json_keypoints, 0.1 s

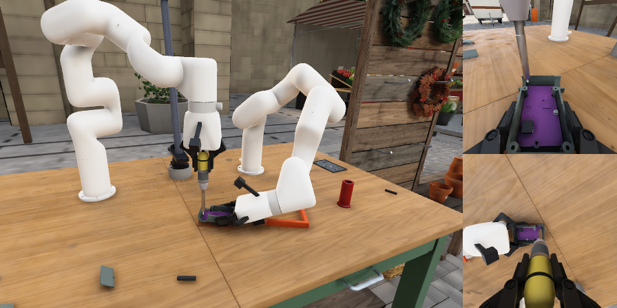R 399 -19 211, -1 0 -100, -50 -87 0, 31. L 411 45 31, -47 -81 -34, -87 50 0, 62. Camera 1054 -230 480, -86 39 -33, 41 91 3
{"right": {"points": [400.1, -19.6, 330.7, 412.2, 2.9, 210.6, 386.7, -41.7, 210.7]}, "left": {"points": [466.9, 142.2, 71.9, 375.1, 65.0, 30.8, 446.0, 24.1, 30.8]}}

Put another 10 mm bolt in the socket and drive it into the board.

{"right": {"points": [400.4, -18.6, 324.7, 404.8, -9.6, 204.7, 394.9, -26.9, 204.7]}, "left": {"points": [466.9, 142.1, 72.2, 379.3, 62.6, 30.8, 442.0, 26.5, 30.8]}}
